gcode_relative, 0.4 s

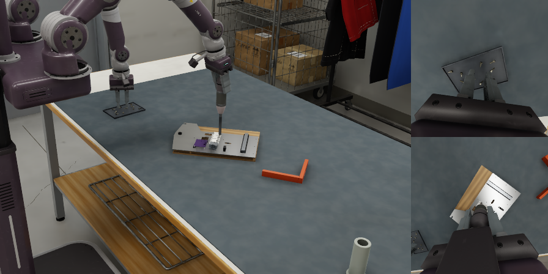R 610 -208 211, 26 -1 -97, -3 -100 1, 36. L 433 221 36, 2 5 -100, -89 46 0, 24. Base. Camera -435 -1485 845, 54 71 -45, 80 -60 2

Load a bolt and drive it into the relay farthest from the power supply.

T1 G91 G1 X2.1 Y0.0 Z-2.1 A0.0 B0.0 C0.0 S26.7
